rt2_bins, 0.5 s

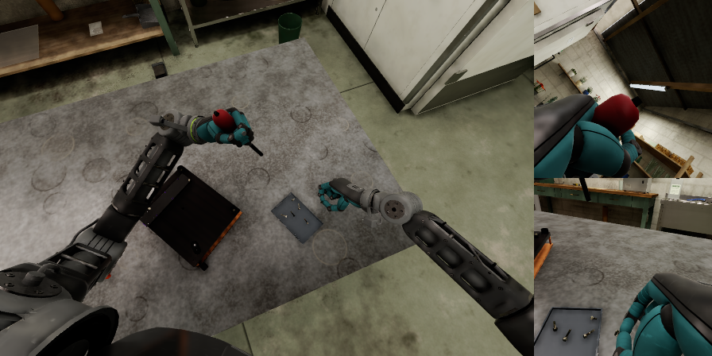R 446 -65 61, -34 34 -88, 66 75 4, 0, tips 18 41 106, 19 53 108, 6 45 63, -10 44 56. L 393 146 350, -53 -83 18, -82 44 -37, 0, tips 35 -62 103, 19 -36 70, 5 -35 69, -9 -31 64. Base. Camera 211 22 737, 33 14 -93, 40 -92 0

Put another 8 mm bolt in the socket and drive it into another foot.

0 126 133 145 176 177 119 255 128 128 128 128 128 128 128 128 128 128 128 128 100 54 110 114 113 129 255 128 128 128 128 128 128 129 128 128 128 128 128 128 128 128
